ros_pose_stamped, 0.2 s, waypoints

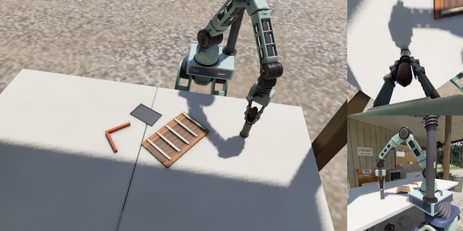R 436 247 135, 3 -1 -100, -50 -87 -1, 30. Base. Camera 1290 -49 1035, -66 -6 -75, -15 99 5
pose: {position: {x: 0.4363, y: 0.2468, z: 0.1349}, orientation: {x: 0.966, y: -0.257, z: 0.016, w: 0.000}}
gripper: {position: 0.0302}
base: {forward: 0.0000, left: 0.0000, turn_left: 0.000}

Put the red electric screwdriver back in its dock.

pose: {position: {x: 0.4363, y: 0.2468, z: 0.1329}, orientation: {x: 0.966, y: -0.256, z: 0.016, w: -0.001}}
gripper: {position: 0.0704}
base: {forward: 0.0000, left: -0.0001, turn_left: 0.000}
